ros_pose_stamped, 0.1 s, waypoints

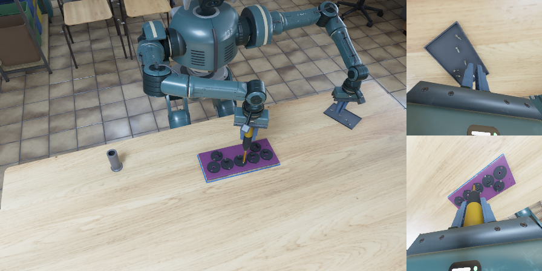R 472 15 209, 0 1 -100, -42 -91 -1, 30. L 335 549 45, 1 -4 -100, -31 -95 3, 7. Base. Camera 1074 -352 1031, -61 20 -77, 31 95 1
right_pose: {position: {x: 0.4724, y: 0.0152, z: 0.2086}, orientation: {x: -0.977, y: 0.215, z: 0.004, w: 0.006}}
right_gripper: {position: 0.0296}
left_pose: {position: {x: 0.3353, y: 0.5490, z: 0.0450}, orientation: {x: 0.987, y: -0.159, z: 0.010, w: 0.018}}
left_gripper: {position: 0.0071}
base: {forward: 0.0000, left: 0.0000, turn_left: 0.000}

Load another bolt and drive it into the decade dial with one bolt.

right_pose: {position: {x: 0.4719, y: 0.0142, z: 0.2056}, orientation: {x: -0.978, y: 0.210, z: 0.005, w: 0.007}}
right_gripper: {position: 0.0000}
left_pose: {position: {x: 0.3295, y: 0.5732, z: 0.0346}, orientation: {x: 0.991, y: -0.137, z: -0.001, w: 0.001}}
left_gripper: {position: 0.0086}
base: {forward: -0.0003, left: 0.0003, turn_left: 0.000}
